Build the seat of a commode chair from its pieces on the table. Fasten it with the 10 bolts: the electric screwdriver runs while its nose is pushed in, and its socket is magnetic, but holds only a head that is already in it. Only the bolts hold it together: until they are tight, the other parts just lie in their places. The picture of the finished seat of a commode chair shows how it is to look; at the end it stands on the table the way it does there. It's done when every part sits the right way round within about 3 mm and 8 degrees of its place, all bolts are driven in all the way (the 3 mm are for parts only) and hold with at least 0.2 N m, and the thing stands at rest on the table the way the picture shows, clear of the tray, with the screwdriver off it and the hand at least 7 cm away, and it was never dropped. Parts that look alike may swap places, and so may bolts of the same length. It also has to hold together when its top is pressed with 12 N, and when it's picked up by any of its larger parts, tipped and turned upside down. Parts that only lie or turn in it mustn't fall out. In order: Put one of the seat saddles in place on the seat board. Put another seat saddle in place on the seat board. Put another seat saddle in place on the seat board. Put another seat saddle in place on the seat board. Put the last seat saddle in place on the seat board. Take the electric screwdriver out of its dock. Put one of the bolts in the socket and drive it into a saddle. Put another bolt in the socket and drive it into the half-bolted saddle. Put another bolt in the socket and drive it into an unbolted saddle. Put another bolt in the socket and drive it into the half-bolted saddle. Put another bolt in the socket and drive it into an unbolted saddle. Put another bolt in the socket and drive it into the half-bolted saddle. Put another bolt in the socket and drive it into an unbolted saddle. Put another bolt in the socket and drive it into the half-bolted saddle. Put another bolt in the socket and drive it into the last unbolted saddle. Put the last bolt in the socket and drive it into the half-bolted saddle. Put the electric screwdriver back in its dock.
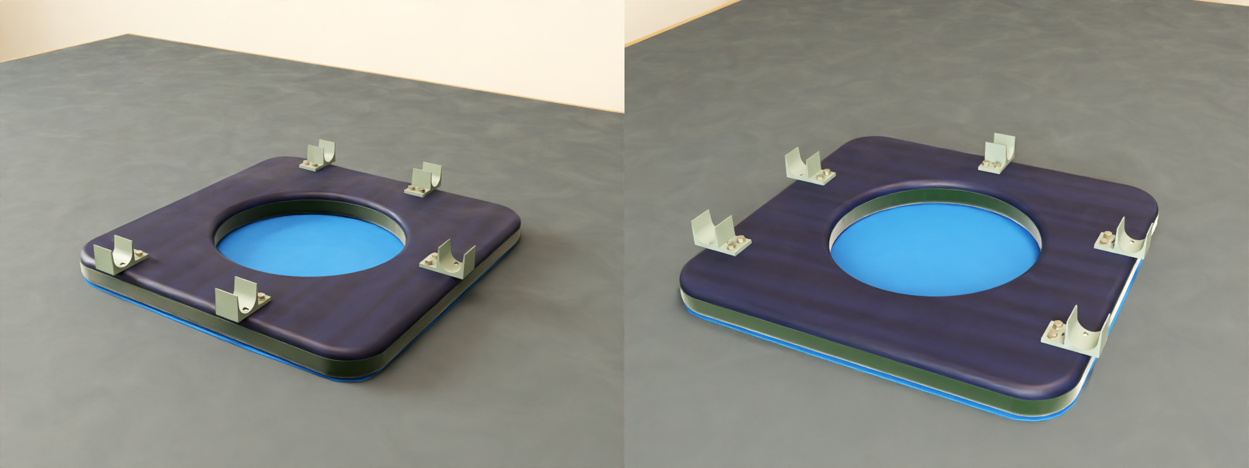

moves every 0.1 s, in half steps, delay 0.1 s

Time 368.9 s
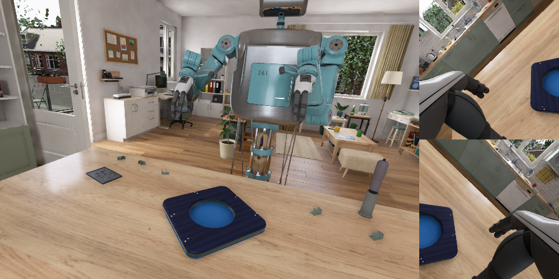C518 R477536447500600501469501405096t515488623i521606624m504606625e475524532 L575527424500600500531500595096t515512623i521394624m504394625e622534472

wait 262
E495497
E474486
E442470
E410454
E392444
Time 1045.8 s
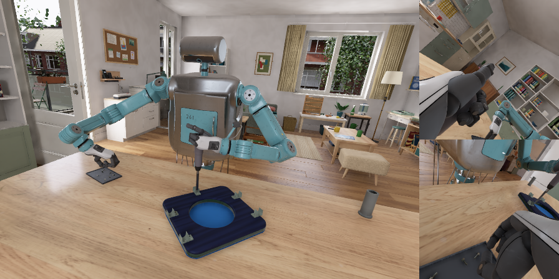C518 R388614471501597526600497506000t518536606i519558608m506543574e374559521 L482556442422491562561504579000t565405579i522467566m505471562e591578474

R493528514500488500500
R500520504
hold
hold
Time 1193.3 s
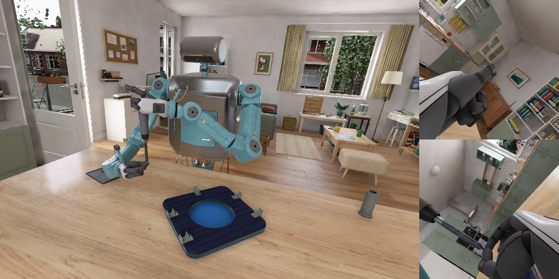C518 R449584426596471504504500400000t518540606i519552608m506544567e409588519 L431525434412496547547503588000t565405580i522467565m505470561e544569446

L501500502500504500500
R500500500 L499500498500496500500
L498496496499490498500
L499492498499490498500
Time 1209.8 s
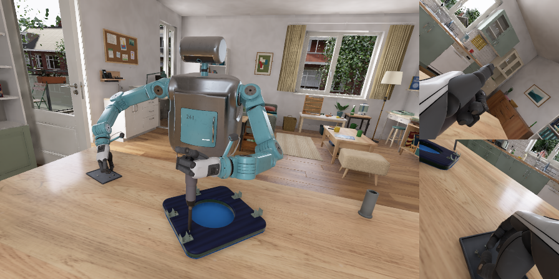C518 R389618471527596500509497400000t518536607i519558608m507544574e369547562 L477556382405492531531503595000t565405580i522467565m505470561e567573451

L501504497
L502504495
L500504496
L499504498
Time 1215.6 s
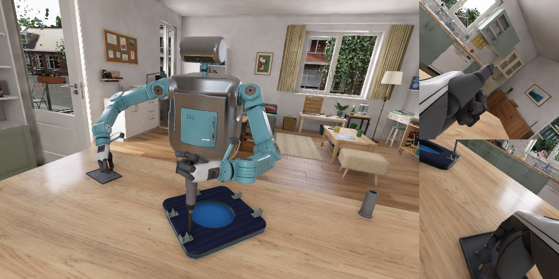C518 R389618471527596500509497400000t518536607i519558608m507544574e369547562 L477558381405493531531503595000t565405580i522467565m505470561e565573451

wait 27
L500498500
L499494498
L499490498
hold
L500498500
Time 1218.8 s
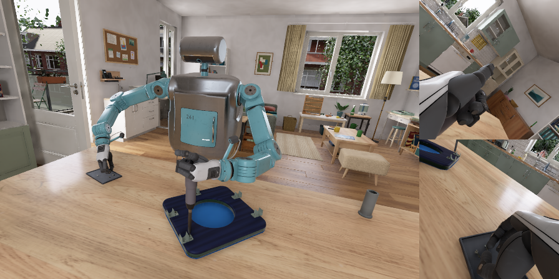C518 R389618471527596500509497400000t518536607i519558608m507544574e369547562 L477557380405493531531503595000t565405580i522467565m505470561e565573451

L500502500
L500504500
L500504500
L500504500
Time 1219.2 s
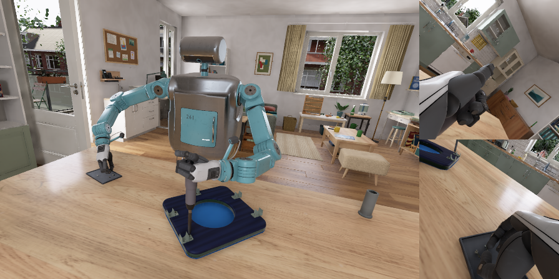C518 R389618471527596500509497400000t518536607i519558608m507544574e369547562 L477558380405492531531503595000t565405580i522467565m505470561e565573451

L500504500
L501504502
L501504502
L500504500
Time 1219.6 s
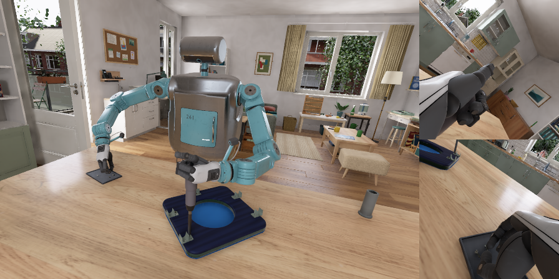C518 R389618471527596500509497400000t518536607i519558608m507544574e369547562 L477559380405492531531503595000t565405580i522467565m505470561e565573451

L500506500
L500504500
L500504500
L500498500
hold
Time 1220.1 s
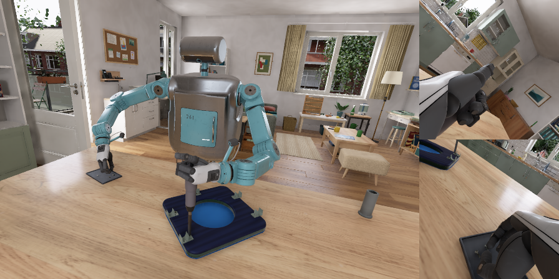C518 R389618471527596500509497400000t518536607i519558608m507544574e369547562 L477559380405493531531503595000t565405580i522467565m505470561e565573451

hold
hold
hold
hold
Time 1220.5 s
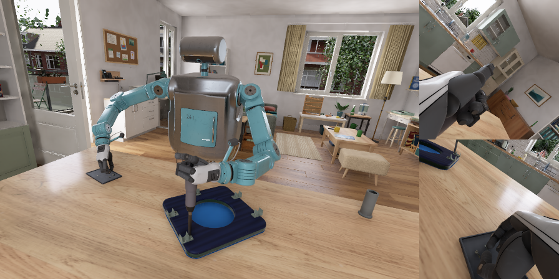C518 R389618471527596500509497400000t518536607i519558608m507544574e369547562 L477559380405493531531503595000t565405580i522467565m505470561e565574451

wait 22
L500500500
L500508500
L500514500
L500520500
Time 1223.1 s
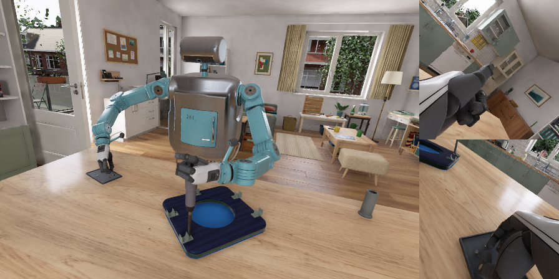C518 R389618471527596500509497400000t518536607i519558608m507544574e369547562 L477559380405493531531503595000t565405580i522467565m505470561e564574451

L500518500
hold
L500512500
hold
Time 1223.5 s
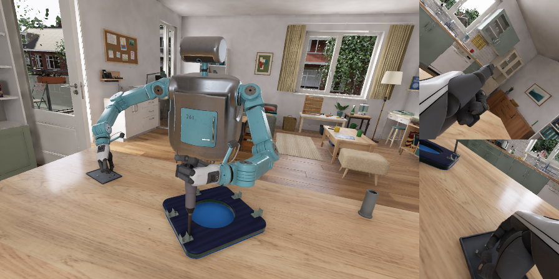C518 R389618471527596500509497400000t518536607i519558608m507544574e369547562 L477561381405494531531503595000t565405580i522467565m505470561e564574451

L500514500
hold
hold
hold
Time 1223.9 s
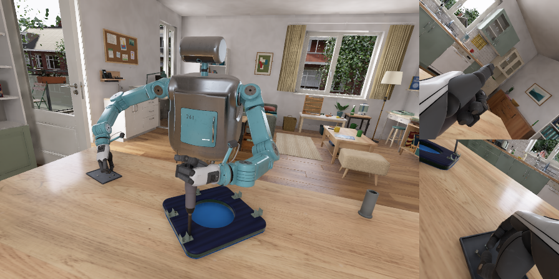C518 R389618471527596499509497400000t518536607i519558608m507544574e369547562 L477561381405494531531503595000t565405580i522467565m505470561e564574451

hold
hold
L502514499
hold
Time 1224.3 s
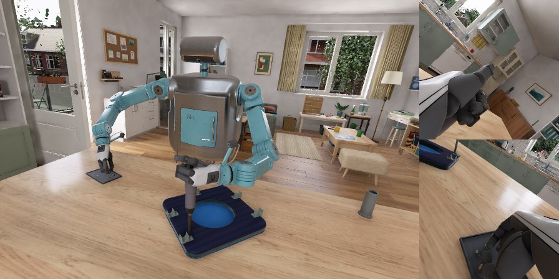C518 R389618471527596499509497400000t518536607i519558608m507544574e369547562 L477561380405494531531503595000t565405580i522467565m505470561e564574451

hold
Li500498496
hold
L500514500
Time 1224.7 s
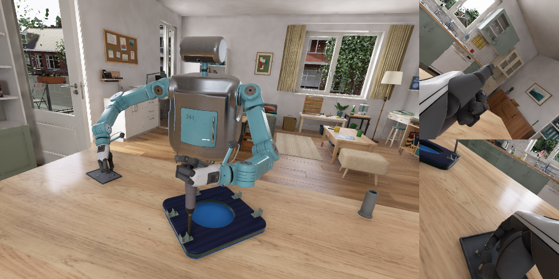C518 R389618471527596499509497400000t518536607i519558608m507544574e369547562 L477561380405494531531503595000t565405580i522467565m505470561e564574452

hold
hold
hold
L500514500
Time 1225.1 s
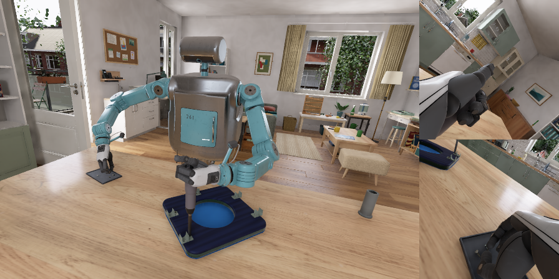C518 R389618471527596499509497400000t518536607i519558608m507544574e369547562 L477561380405494531531503595000t565405580i522467565m505470561e564574452

hold
hold
L502514499
hold
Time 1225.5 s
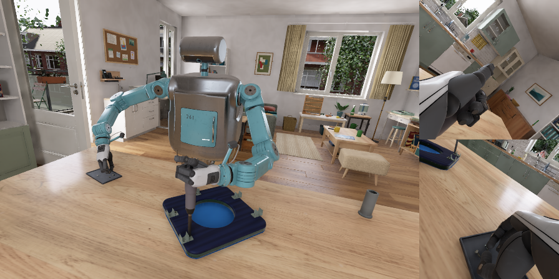C518 R389618471527596499509497400000t518536607i519558608m507544574e369547562 L477561380405494531531503595000t565405580i522467565m505470561e564574452

L500514500
hold
L500514500
hold
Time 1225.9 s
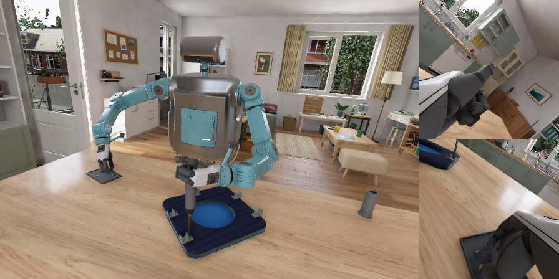C518 R389618471527596499509497400000t518536607i519558608m507544574e369547562 L477562380405494531531503595000t565405580i522467565m505470561e564574452

hold
L500514500
hold
hold
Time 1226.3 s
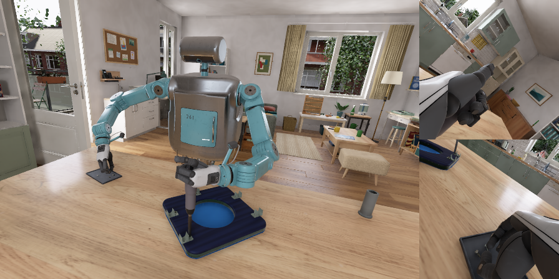C518 R389618471527596499509497400000t518536607i519558608m507544574e369547562 L477562380405494530530504595000t565405580i522467566m505470562e564574452

hold
hold
hold
Le411544537
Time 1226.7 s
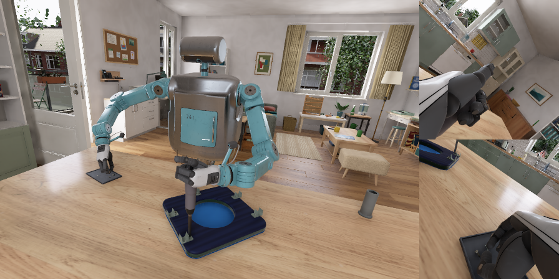C518 R389618471527596499509497400000t518536607i519558608m507544574e369547562 L477562381405494531531503595000t565405580i522467565m505470562e564574452

hold
L502522499
hold
hold
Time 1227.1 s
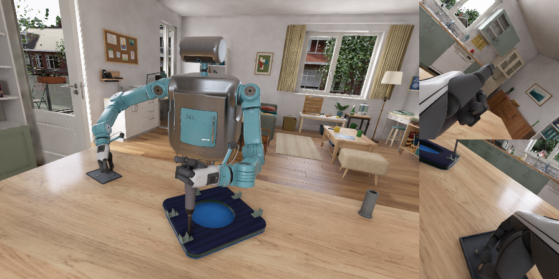C518 R389618471527596499509497400000t518536607i519558608m507544574e369547562 L477562380405494530530504595000t565405580i522467566m505470563e553579456

hold
hold
hold
hold
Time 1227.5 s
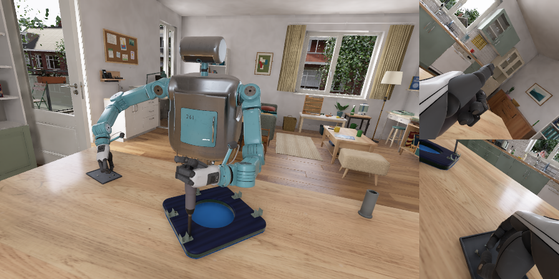C518 R389618471527596499509497400000t518536607i519558608m507544574e369547562 L477562381405494531530504595000t565405580i522467566m505470562e553579456

hold
hold
hold
hold
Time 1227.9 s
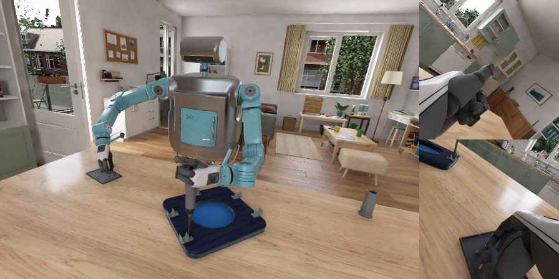C518 R389618471527596499509497400000t518536607i519558608m507544574e369547562 L477562381405494531531504595000t565405580i522467566m505470562e553579456

hold
hold
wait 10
R502504499 L500512500
R506510499 L500510500
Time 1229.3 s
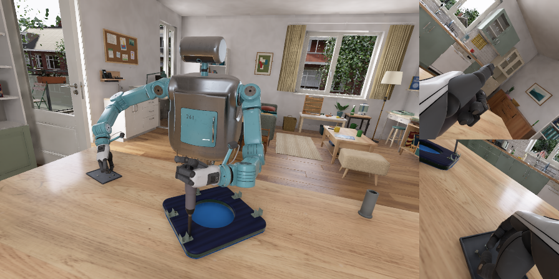C518 R389619471527596499509497400000t518536607i519558608m507544574e369547562 L477562381405494531531503595000t565405580i522467566m505470562e553579456

R507514501500502500500 L500502500
R507518501 L500492500
R507518501 L500478500
R504516498501500502500 L499466498
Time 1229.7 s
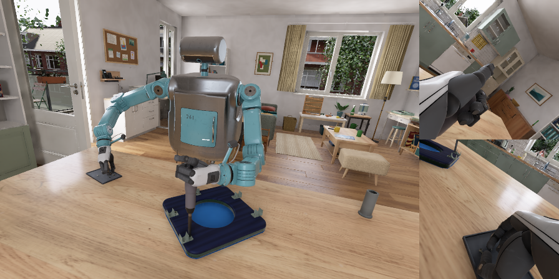C518 R391622471527596499508497400000t518536607i519558608m507544574e370550562 L477561381405494531531502595000t565405580i522467565m505470562e553579456

R500510500 L500458500499500503500
R498508501 L499468503
L498482501
Rt499500500
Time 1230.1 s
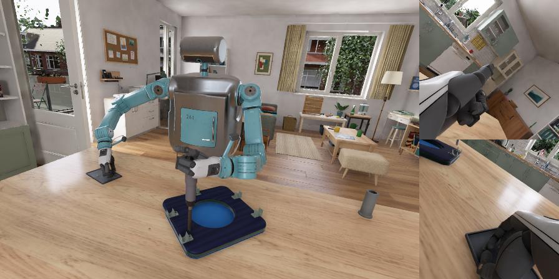C518 R391623471526597500508497400000t518536606i519558608m507544574e370551562 L477553381405492531531503595000t565405580i522467565m505470562e554578454

hold
hold
hold
hold
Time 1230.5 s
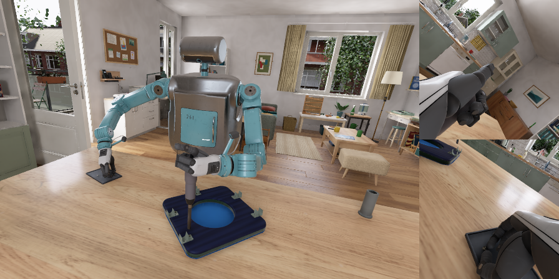C518 R391623471526597500508498400000t518536606i519558608m507544574e370551562 L477553380405492531531503595000t565405580i522467565m505470562e554578454

hold
hold
hold
L500498500
hold
Rt498500501
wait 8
R500504500
Rt499501500i500497500
Rt500504500i500495500
Ri500495500
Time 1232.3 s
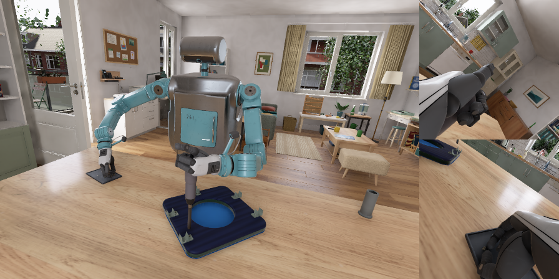C518 R391623471526597500508498400000t517538606i519555608m507544574e370551562 L477553380405492531531503595000t565405580i522467565m505470562e554578454

Ri500495500
Rt500503500
R501504502t500503500i500498499
Rt500500499
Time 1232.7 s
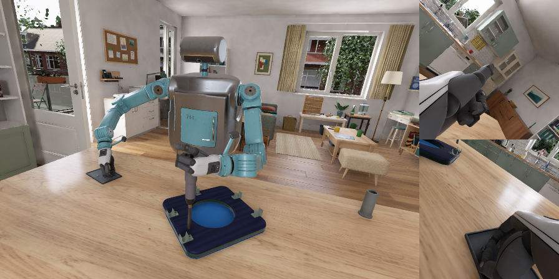C518 R391623471526597500508497400000t518540606i519553609m507544574e370551562 L477553380405492531531503595000t565405580i522467565m505470562e554578454

Rt501502498i501496497m500500497
hold
R501502502m500500497
R503500503m500500497
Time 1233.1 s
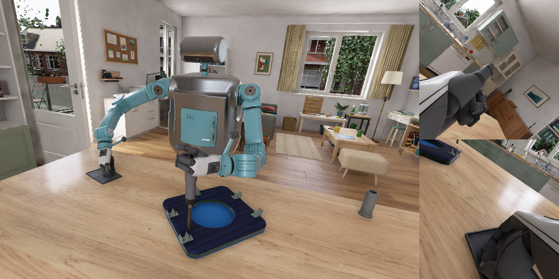C518 R391623471526597500508498400000t518540606i519552608m507544571e370551562 L477553380405492531531503595000t565405580i522467565m505470562e554578454

Rm500500497
R501500502m500500497
Rm500500497
Rm500500497
